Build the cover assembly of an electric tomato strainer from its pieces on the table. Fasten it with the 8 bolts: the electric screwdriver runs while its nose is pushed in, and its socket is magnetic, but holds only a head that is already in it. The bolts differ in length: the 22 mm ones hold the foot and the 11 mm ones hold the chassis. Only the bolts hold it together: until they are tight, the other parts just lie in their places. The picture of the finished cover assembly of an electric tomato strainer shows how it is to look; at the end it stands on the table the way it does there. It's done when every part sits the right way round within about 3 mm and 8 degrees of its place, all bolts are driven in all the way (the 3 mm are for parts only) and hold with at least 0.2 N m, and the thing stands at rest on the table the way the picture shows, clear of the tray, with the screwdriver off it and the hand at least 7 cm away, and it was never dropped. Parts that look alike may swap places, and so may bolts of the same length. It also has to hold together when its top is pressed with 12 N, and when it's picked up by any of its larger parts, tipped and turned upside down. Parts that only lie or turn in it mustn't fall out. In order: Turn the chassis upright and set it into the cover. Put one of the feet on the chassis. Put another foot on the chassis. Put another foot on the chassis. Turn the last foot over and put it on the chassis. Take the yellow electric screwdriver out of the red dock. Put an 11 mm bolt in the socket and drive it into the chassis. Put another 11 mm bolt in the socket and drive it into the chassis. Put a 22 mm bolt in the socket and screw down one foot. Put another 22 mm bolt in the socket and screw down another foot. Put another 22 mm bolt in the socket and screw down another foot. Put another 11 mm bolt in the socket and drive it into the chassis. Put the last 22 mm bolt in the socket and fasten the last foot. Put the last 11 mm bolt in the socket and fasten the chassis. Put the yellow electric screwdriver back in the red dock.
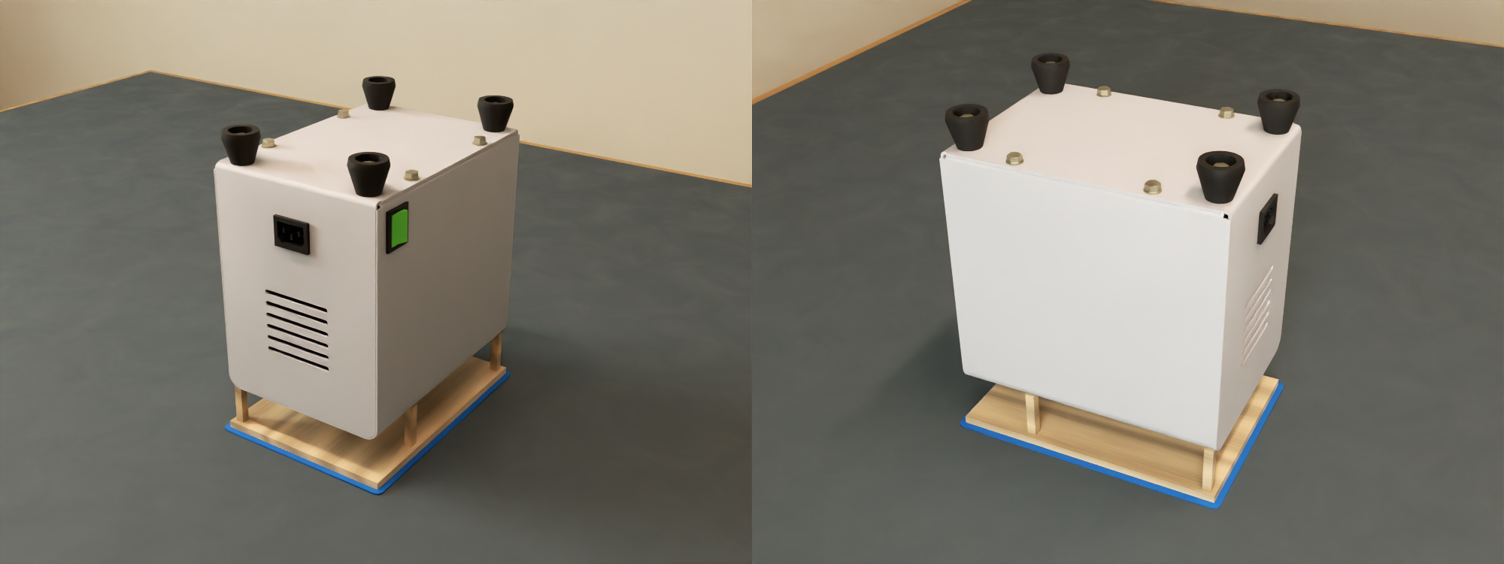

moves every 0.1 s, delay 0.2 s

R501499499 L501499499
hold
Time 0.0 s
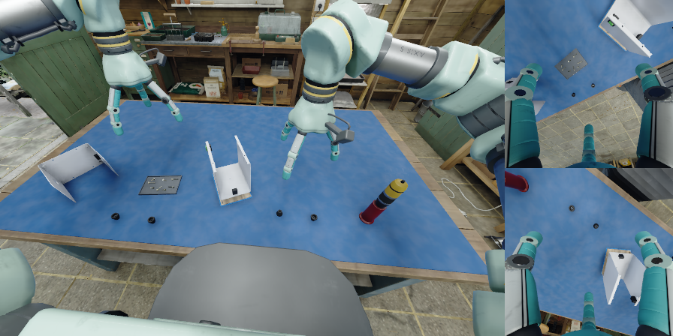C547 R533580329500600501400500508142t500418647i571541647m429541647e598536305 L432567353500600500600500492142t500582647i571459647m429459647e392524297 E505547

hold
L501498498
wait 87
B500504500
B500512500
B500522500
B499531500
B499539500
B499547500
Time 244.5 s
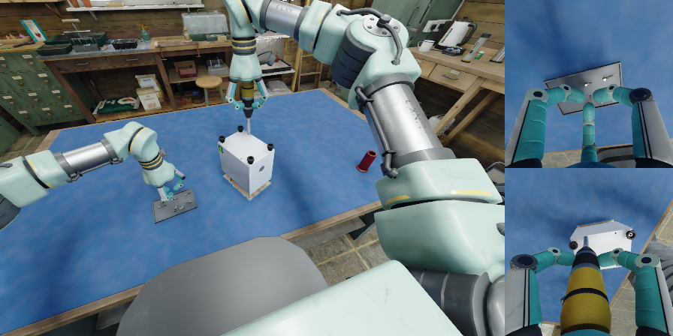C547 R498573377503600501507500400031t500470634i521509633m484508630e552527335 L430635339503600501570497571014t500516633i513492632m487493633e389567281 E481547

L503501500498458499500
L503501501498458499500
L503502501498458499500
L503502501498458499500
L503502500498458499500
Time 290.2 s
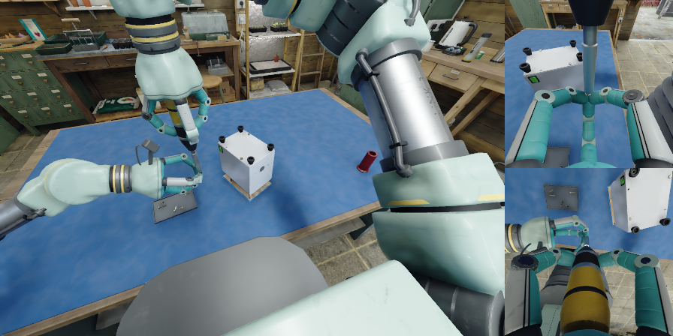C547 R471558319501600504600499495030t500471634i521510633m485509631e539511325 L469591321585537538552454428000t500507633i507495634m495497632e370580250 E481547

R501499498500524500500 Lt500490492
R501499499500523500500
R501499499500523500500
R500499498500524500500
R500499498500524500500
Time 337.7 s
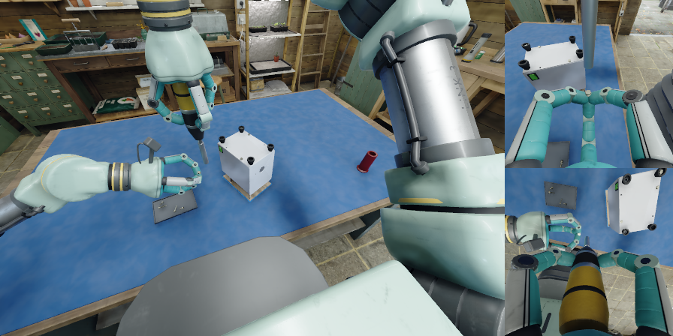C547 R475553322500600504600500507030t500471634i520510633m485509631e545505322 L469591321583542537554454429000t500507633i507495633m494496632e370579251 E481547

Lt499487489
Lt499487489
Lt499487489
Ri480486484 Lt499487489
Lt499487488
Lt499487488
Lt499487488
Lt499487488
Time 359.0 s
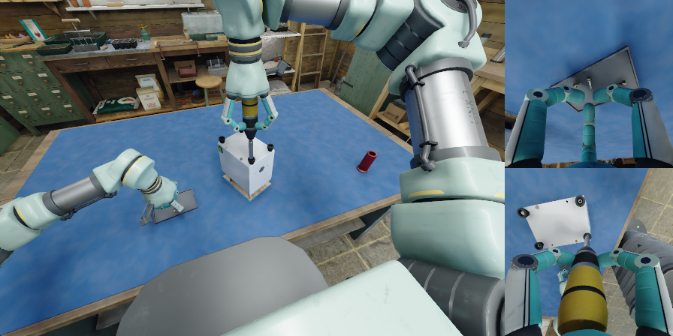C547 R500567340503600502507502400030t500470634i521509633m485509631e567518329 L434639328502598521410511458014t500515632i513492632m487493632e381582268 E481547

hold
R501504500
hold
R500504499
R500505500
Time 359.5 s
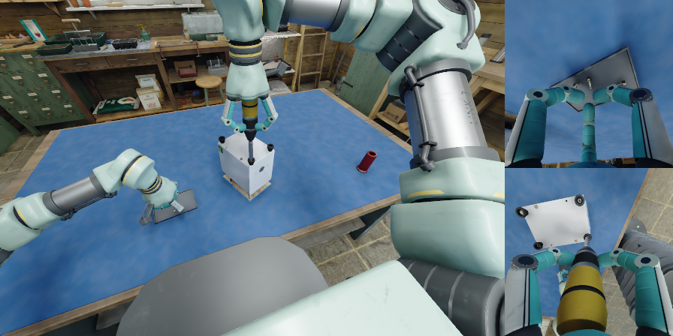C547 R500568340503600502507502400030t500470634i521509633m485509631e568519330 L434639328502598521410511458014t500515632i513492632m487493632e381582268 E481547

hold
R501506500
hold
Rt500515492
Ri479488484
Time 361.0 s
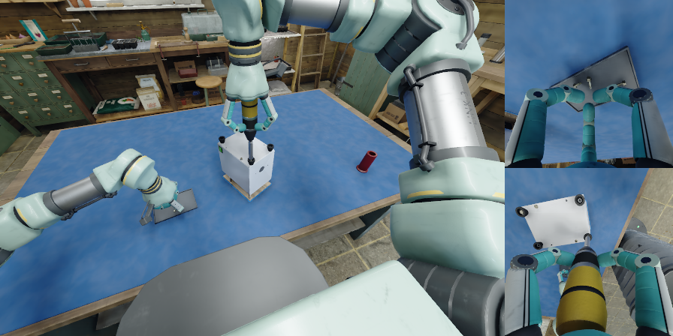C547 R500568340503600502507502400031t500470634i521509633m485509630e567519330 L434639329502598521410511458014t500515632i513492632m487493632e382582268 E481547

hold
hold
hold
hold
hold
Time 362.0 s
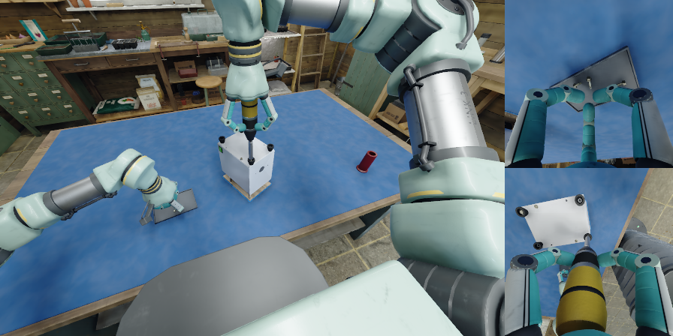C547 R500568340503600502507502400031t500470634i521509633m485509630e567519330 L434639329502598521410511458014t500515632i513492632m487493632e382582268 E481547

hold
hold
Rm515489487
Rt500516492
hold
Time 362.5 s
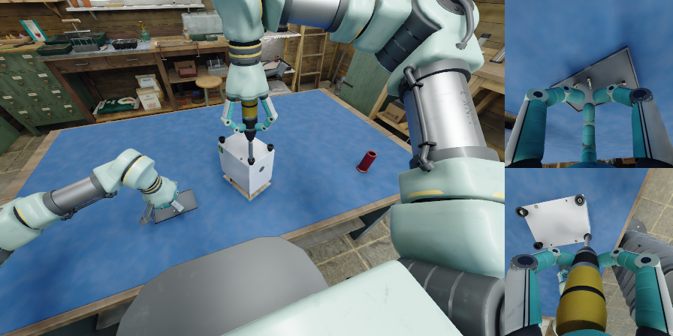C547 R500568340503600502507502400031t500470634i521509633m485509630e567519330 L434639329502598521410511458014t500515632i513492632m487493632e382582268 E481547

R501503500
R502499500i479489485
R501495500
R501492499
R500494499i480488485
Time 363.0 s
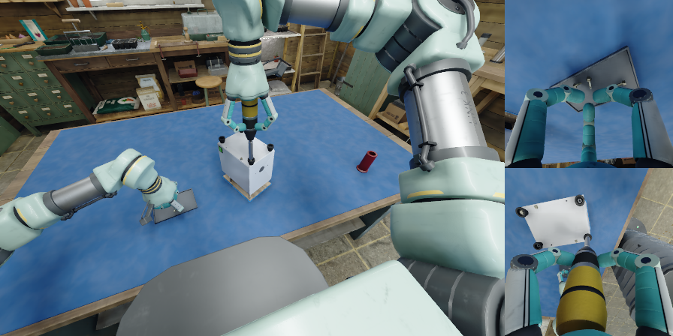C547 R500567340503600502507501400030t500470634i521509633m485509631e567519330 L434639328502598521410511458014t500515632i513492632m487493632e382582268 E481547

Rm516489486
R499498499
R499500499
R499501499
R500501500
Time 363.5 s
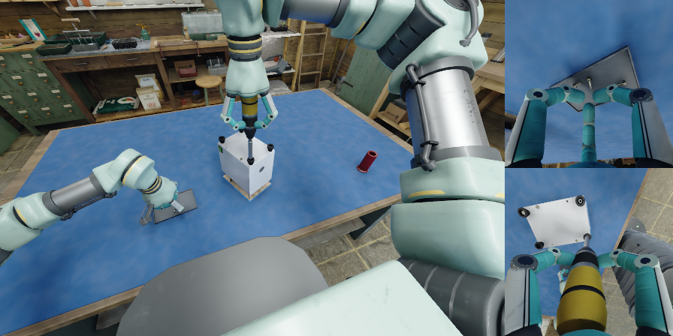C547 R500566340503600502507501400030t500470634i520509633m484508631e567518329 L434639328502598521410511458014t500515632i513492632m487493632e382582268 E481547

hold
R502499500m517490486
R503498499
R503498498i481487485
R502499496
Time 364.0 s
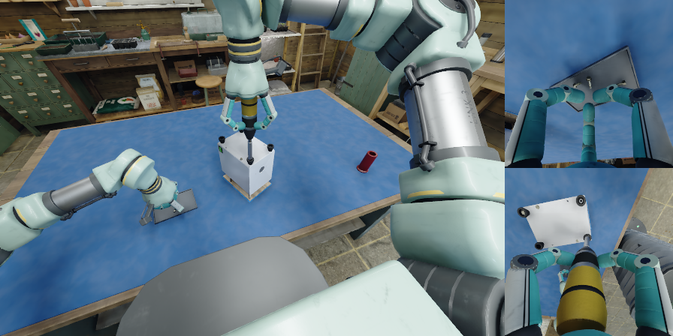C547 R500567340503600502507501400030t500470634i520509633m484508631e567518329 L434639328502598521410511458014t500515632i513492632m487493632e382582268 E481547

hold
R499499496
R498499497
R497500498
R497500499
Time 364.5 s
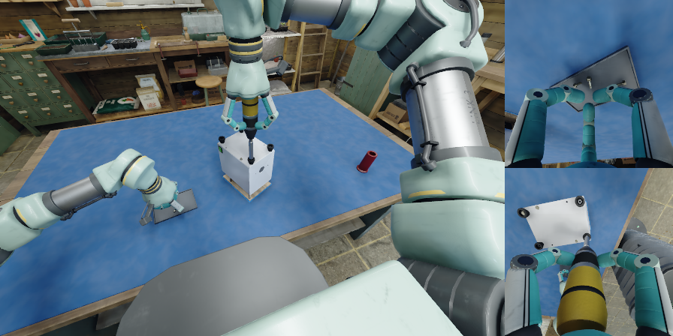C547 R500567340503600502507502400030t500470634i520509633m485508631e568518329 L434639328502598521410511458014t500515632i513492632m487493632e381582268 E481547

R497500500
R498500501
R500500502
hold
R503498500
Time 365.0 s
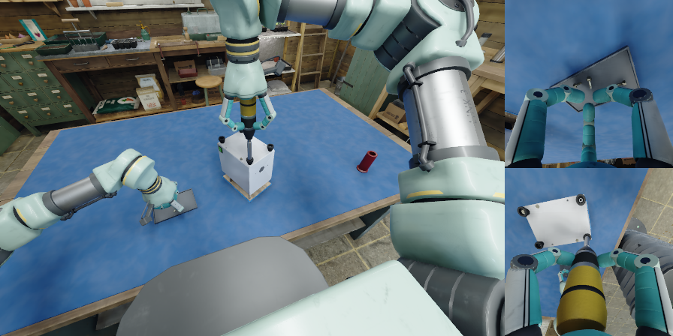C547 R499567340503600502507502400030t500470634i520509633m485508631e566518329 L434639328502598520410511458014t500515632i513492632m487493632e382582268 E481547

R504498499
R503498498
R501499497
R500501496
R500503497
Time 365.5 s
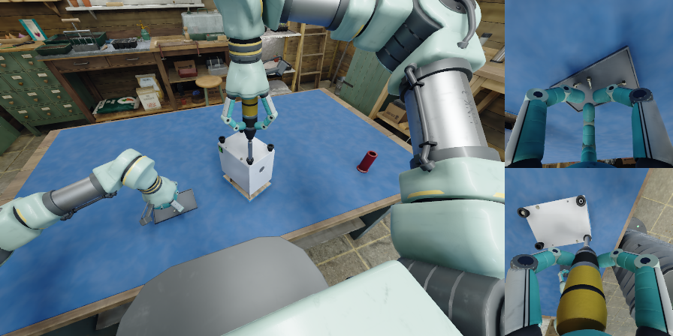C547 R500567340502600501507501400030t500470634i520509633m484508631e568519329 L434639328502598521410511458014t500515632i513492632m487493632e382582268 E481547

hold
R501503499
hold
R501503499i481487485
R501503499
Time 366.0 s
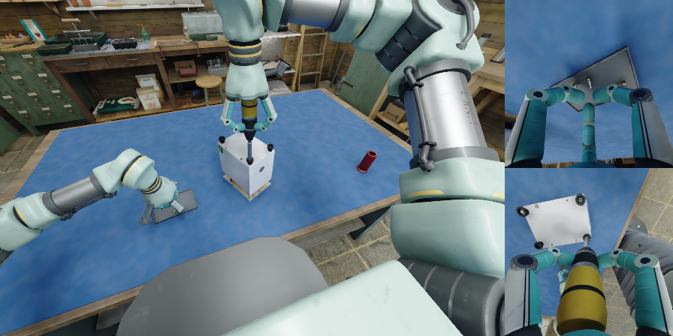C547 R500568340502600502507502400030t500470634i520509633m484508631e568519330 L434639328502598521410511458014t500515632i513492632m487493632e382582268 E481547

R501503499m517491486
R501503499
R501504499
R501504499
R501504499
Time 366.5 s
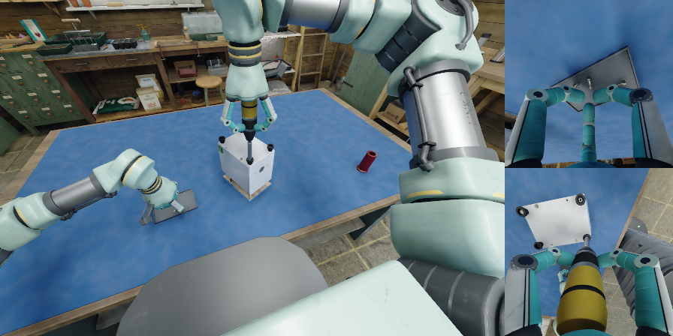C547 R500568340502600502507502400030t500470634i520509633m485508631e568519330 L434639328502598521410511458014t500515632i513492632m487493632e382582268 E481547

hold
hold
hold
R501503499t500516491
hold
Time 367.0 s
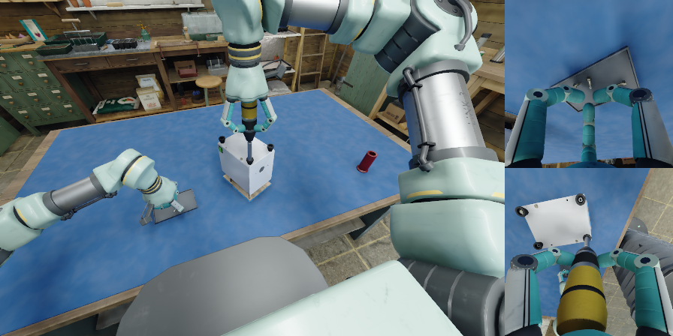C547 R500568340502600502507502400030t500470634i520509633m485508631e567519330 L434639328502598521410511458014t500515632i513492632m487493632e382582268 E481547

hold
Rm516491487
hold
R501503499
R501504499
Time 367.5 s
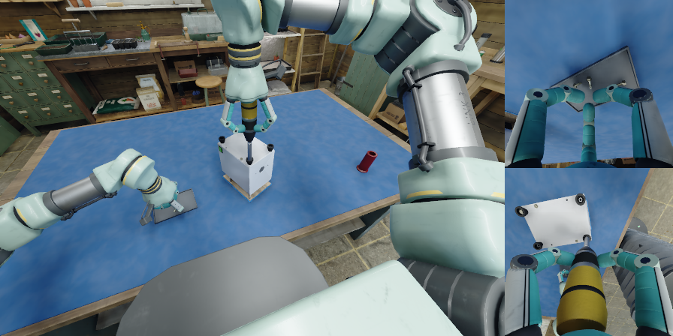C547 R500569340502600502507502400030t500470634i520509633m485508631e567520330 L434639328502598521410511458014t500515632i513492632m487493632e382582268 E481547

R501506499
R502508500i481486485
R502509500
R502511500
R501513500
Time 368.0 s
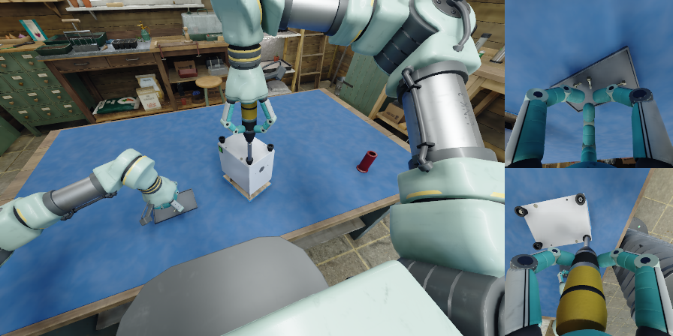C547 R500569340502600502507502400031t500470634i521509633m485508630e567520330 L434639328502598521410511458014t500515632i513492632m487493632e382582268 E481547

R501514500t500517491i479491486m516492490
hold
R502515501t500517491
hold
hold
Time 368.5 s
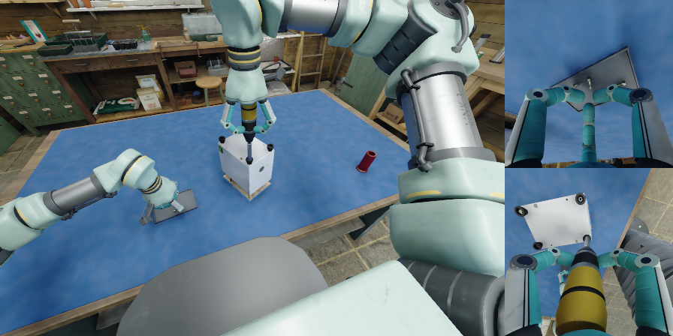C547 R500570340502600503507503400031t500470634i521509632m485508630e567520331 L433639329502598521410511458014t500515632i513492632m487493632e382582269 E481547

hold
hold
hold
hold
R502513500
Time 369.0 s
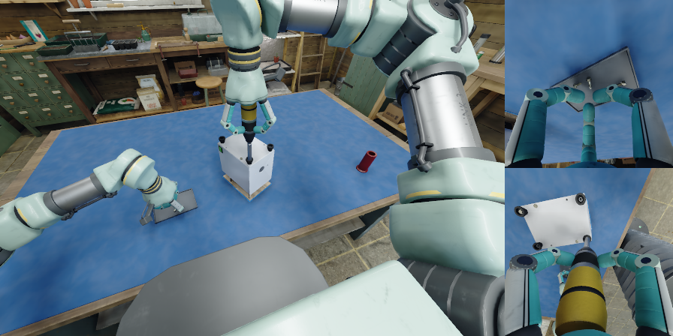C547 R500570341502600503507503400031t500470634i520509632m484508630e567520331 L433639329502598521410511458014t500515632i513492632m487493632e382582269 E481547

hold
hold
hold
hold
hold
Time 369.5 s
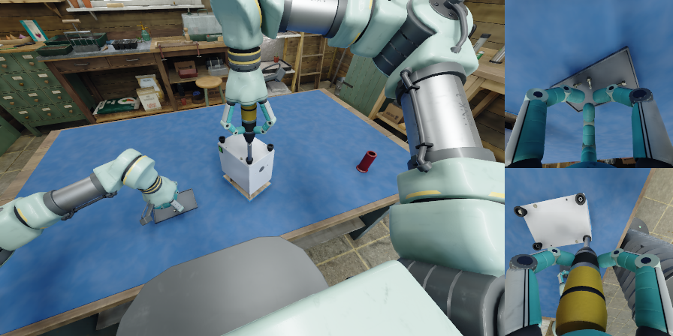C547 R500570340502600503507503400031t500470634i520509632m484508630e567521331 L434639329502598521410511458014t500515632i513492632m487493632e382582269 E481547

hold
hold
hold
hold
hold
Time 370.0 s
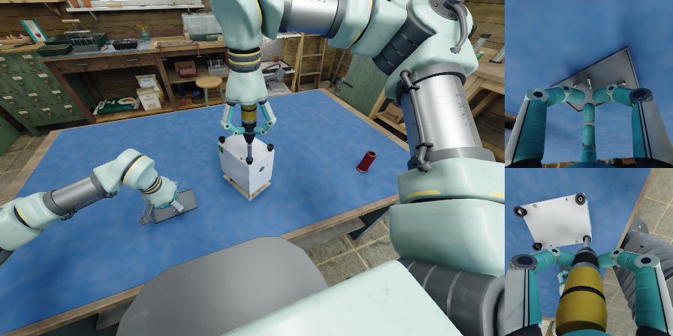C547 R500570340502600503507503400031t500470634i520509632m484508630e567521331 L433639329502598521410511458014t500515632i513492632m487493632e382582269 E481547

hold
hold
hold
hold
hold
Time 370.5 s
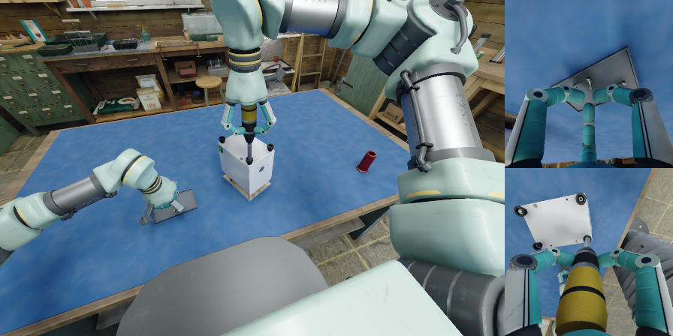C547 R500570340502600503507503400031t500470634i521509632m485509630e568521331 L433639329502598521410511458014t500515632i513492632m487493632e382582269 E481547

hold
hold
hold
Rm515491489
hold
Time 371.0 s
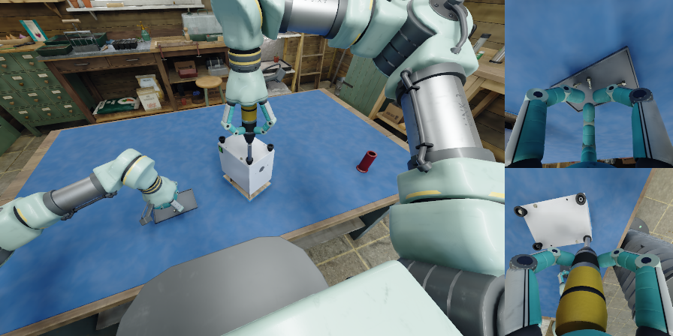C547 R500570340502600503507503400031t500470634i521509632m485509630e568521331 L433639329502598521410511458014t500515632i513492632m487493632e382582269 E481547

hold
hold
L500502500
L500506500
L500513500
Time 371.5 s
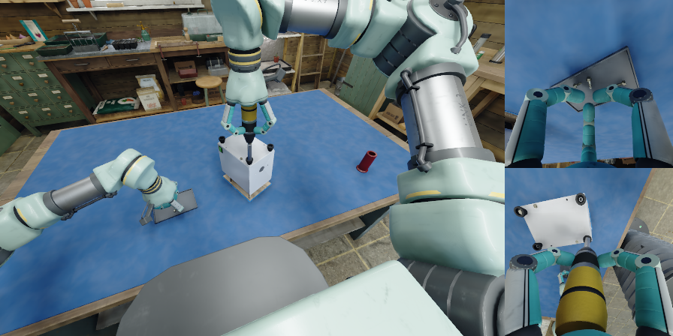C547 R500570340502600503507503400031t500470634i521509632m485509630e568521331 L433639329502598521410511458014t500515632i513492632m487493632e382582269 E481547

L500517500
L500517500
L500514501
L500509500
L501505501
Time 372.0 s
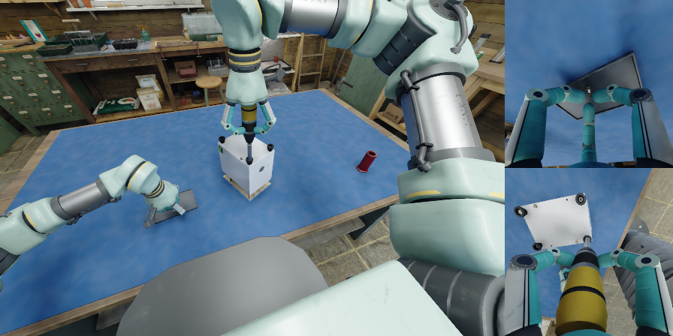C547 R500570340502600503507503400031t500470634i521509632m485509630e568521331 L433644329502598521410511458014t500515632i513492632m487493632e382585268 E481547

hold
hold
hold
hold
Li501500501
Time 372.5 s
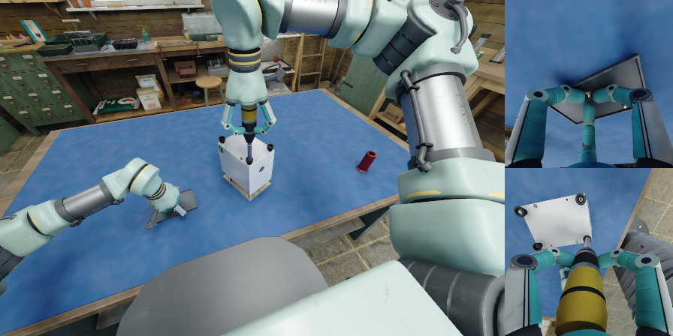C547 R500570340502600503507503400031t500470634i521509632m485509630e568521331 L433646329502598521410511458014t500515632i513492632m487493632e383587268 E481547

hold
hold
Li501500501
L500500500
L500501500
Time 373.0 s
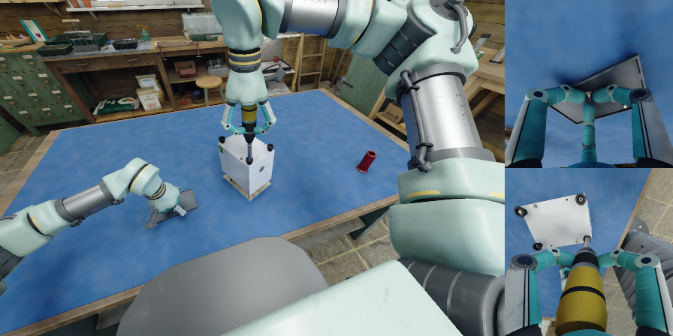C547 R500570340502600503507503400031t500470634i521509632m485509630e567521331 L433646329502598521410511458014t500515632i513492632m487493632e383587268 E481547

Li500500501m501500500
Lt500495500i496502500m504502500
Li496502500
Li496502500m504503500
Lt500496500i496503500m504503500
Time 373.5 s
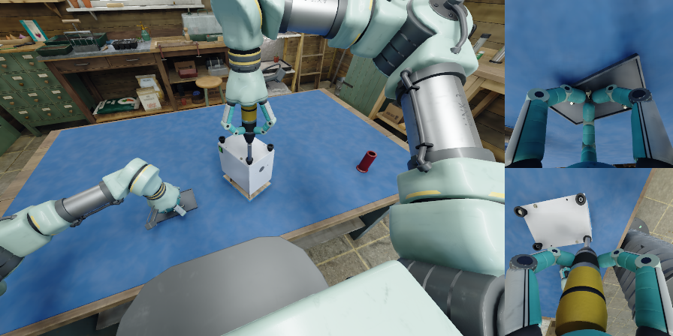C547 R500570340502600503507503400031t500470634i520509632m485509630e567521331 L433647329502598521410511458010t500513632i511493632m489493633e383587268 E481547

Lt500496500i496503500m504502500
Lt500498500i496503500m504502500
L501500499i499500499m502501500
Lt500496496i495503495m504502496
Lt500492494i490506491m509505493
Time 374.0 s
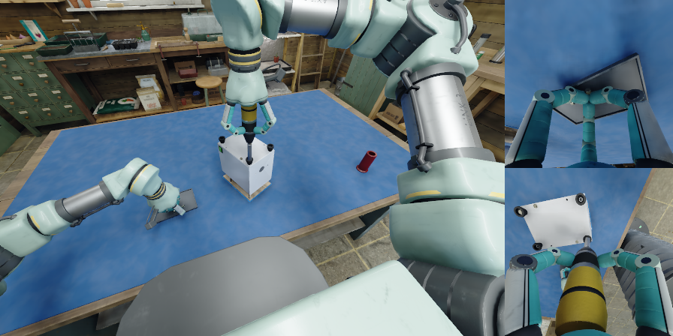C547 R500570340502600503507503400031t500470634i520509632m485509630e567521331 L433646329502598521410511458001t500509633i507496634m493496632e383587268 E481547

Lt500490492i487508488m512507490
hold
Lt500490493i487508489
Le503510498
hold
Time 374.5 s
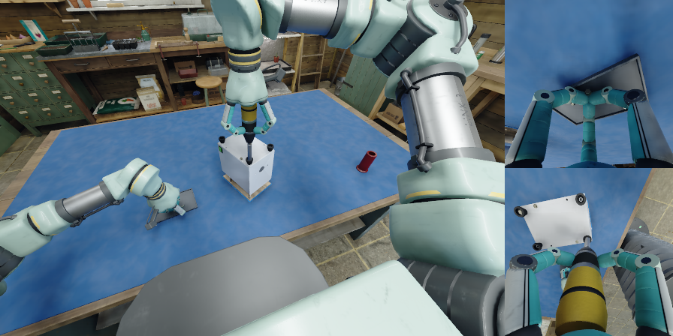C547 R500570340502600503507503400031t500470634i520509632m485509630e567521331 L433647329502598521410511458000t500508632i507495632m494497631e383587268 E481547

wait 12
Li488508489
Lm512507490
hold
hold
hold
hold
